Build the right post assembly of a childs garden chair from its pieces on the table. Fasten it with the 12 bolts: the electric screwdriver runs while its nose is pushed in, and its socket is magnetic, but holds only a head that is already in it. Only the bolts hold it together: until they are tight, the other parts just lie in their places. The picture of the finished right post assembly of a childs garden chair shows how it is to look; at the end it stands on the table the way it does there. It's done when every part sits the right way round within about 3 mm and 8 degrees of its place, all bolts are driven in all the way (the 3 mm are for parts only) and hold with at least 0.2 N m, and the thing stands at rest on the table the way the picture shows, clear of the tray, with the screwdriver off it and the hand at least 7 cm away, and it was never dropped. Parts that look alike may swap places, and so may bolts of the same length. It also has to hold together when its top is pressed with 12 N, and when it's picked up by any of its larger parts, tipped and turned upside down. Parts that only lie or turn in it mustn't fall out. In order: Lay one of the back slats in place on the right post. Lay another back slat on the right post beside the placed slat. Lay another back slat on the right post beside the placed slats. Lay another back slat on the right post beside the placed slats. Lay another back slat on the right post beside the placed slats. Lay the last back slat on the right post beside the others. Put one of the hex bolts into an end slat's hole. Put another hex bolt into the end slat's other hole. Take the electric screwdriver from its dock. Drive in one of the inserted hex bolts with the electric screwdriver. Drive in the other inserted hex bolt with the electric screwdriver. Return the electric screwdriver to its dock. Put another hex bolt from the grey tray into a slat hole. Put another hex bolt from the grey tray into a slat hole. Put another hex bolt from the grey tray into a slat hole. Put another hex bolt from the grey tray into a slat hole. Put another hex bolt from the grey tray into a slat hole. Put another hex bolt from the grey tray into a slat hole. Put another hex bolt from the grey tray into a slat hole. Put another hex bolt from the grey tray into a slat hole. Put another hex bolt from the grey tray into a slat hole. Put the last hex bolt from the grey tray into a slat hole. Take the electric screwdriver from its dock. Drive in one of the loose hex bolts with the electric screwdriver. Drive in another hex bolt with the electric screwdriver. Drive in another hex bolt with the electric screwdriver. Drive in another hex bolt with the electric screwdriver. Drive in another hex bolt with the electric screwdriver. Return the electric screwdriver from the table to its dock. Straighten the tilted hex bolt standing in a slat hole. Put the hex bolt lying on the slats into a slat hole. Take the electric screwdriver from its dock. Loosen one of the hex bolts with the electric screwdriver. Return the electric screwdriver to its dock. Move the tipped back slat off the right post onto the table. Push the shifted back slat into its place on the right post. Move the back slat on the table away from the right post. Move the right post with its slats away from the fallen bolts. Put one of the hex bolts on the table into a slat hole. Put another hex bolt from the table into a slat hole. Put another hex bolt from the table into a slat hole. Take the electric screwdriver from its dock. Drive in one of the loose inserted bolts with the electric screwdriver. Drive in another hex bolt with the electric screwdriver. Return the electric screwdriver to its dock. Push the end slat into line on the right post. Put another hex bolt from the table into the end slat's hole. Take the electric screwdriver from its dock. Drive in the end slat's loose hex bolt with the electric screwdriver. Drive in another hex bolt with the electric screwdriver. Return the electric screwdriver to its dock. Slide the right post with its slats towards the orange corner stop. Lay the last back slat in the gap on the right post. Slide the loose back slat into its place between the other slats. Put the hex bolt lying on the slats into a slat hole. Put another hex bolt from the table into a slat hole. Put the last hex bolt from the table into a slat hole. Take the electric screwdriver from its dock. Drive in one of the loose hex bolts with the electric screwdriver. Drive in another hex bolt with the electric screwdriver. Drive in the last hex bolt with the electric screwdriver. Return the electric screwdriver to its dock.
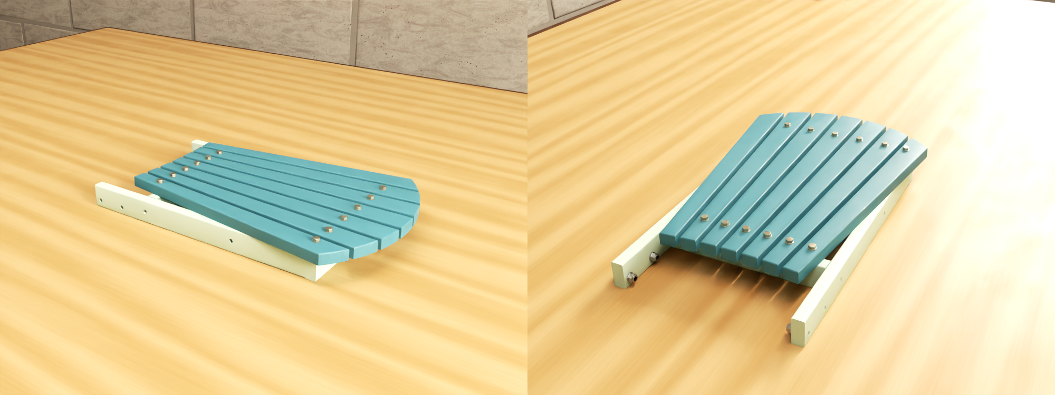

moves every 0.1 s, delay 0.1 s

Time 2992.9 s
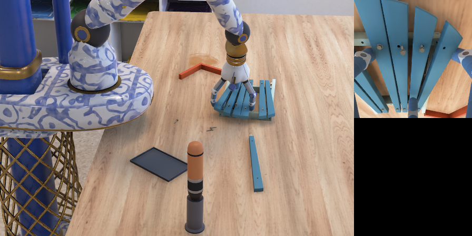C529 R546716674503598522424488564117t500433646i558534646m443533647e502592631

hold
Rt500511501i487485501
hold
hold
hold
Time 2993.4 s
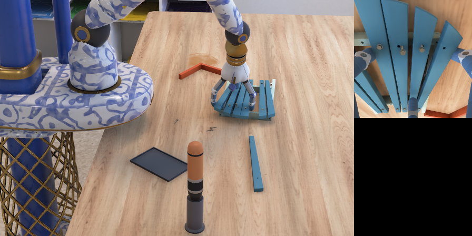C529 R546716674503598522424488564117t500433646i558534646m443533647e502592631

Rt500512501
Ri486484500
hold
hold
Rt500513502
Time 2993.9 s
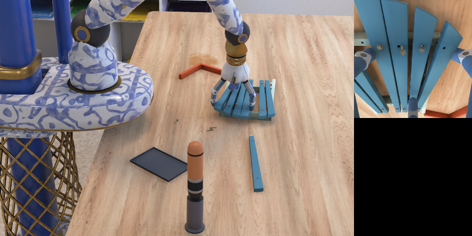C529 R546716674503598522424488564117t500433646i558534646m443533647e502592631

Ri486483501
hold
Rt500513501i485483501
hold
Ri485482501
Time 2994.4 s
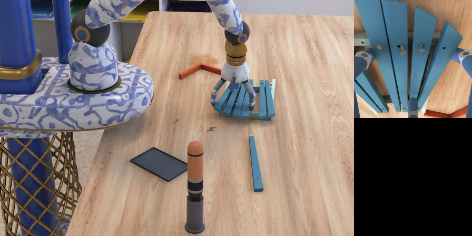C529 R546716674503598522424488564117t500433647i558534646m443533647e501592631

Rt500514501
Ri484482501
Rt500514500
Ri484481501
Rt500514500
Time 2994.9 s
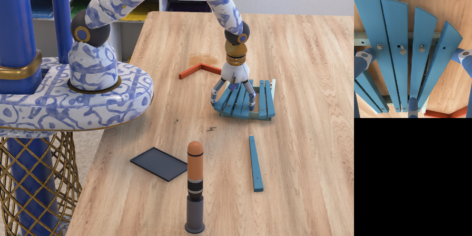C529 R546716674503598522424488564116t500434647i558534646m443533647e502592631

hold
Rt500515501i483480501
hold
hold
hold
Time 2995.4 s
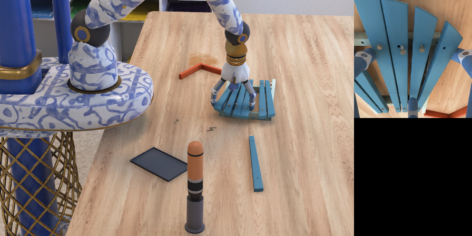C529 R546716674503598522424488564116t500434646i558534646m443533647e502592631

hold
Ri482479500
hold
Rt500508500i492490501m501499500
Rt500508501i491493502m507496501
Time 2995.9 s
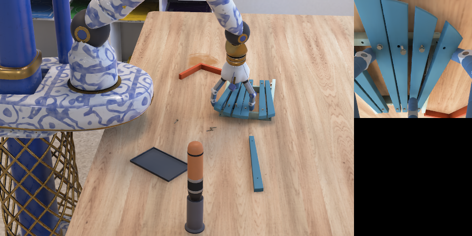C529 R546716674503598522424488564116t500434646i558534646m443533647e502592631

Rt500512501i486491501m514492501
Rt500518501i479486501m519489500
Rt500516501m514492500
Rt500503500i497495500m490506499
hold
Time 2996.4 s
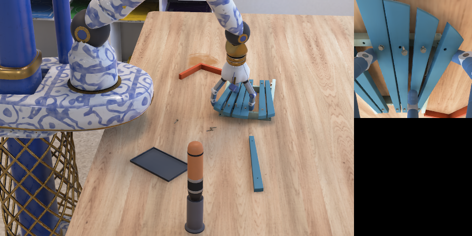C529 R546716674503598522424488564104t500435647i556537646m459523647e502592631

Ri497493500
Rt500505500i495492500
Rt500506500i495491501
Rt500507500i494490501
Ri493490501
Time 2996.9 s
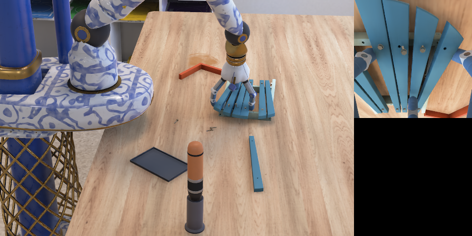C529 R546716674503597522424488564115t500434646i558536646m446531646e502592631

Rt500508501i493489501
Ri492488501
Rt500509501i491487501
hold
Rt500510501i490486502
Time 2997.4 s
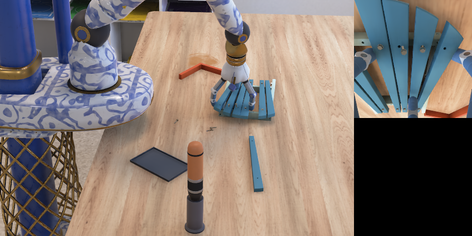C529 R546716674503597522424488564115t500434646i558535646m446531646e502592631

Rt500511501i489486502
Ri489485502
Rt500512501i488484501
Rt500513501i488483501
Ri487483501
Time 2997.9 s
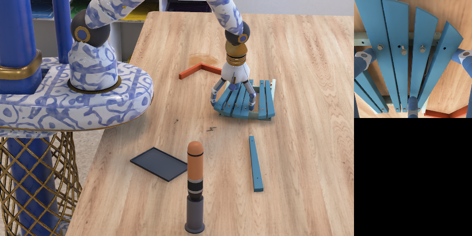C529 R546716674503597522424488564114t500434646i558535646m446531646e502592631

Rt500514501i487482501
Ri486481501
Rt500515501
Ri485480500
Rt500516501i484479500
